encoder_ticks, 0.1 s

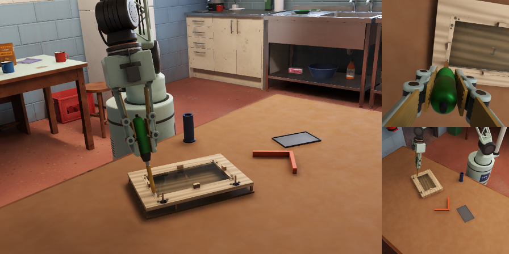R joints 105 25 118 16 26 -31, -106 -690 169, 6 -23 -97, 100 7 5, 31. Torso joints 5. Base. Camera -252 -1659 574, 26 90 -35, 95 -29 -5
3238,2329,3393,2225,2341,1690,31,5,0,0,2048

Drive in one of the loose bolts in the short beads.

3238,2329,3393,2226,2341,1690,20,5,0,0,2048
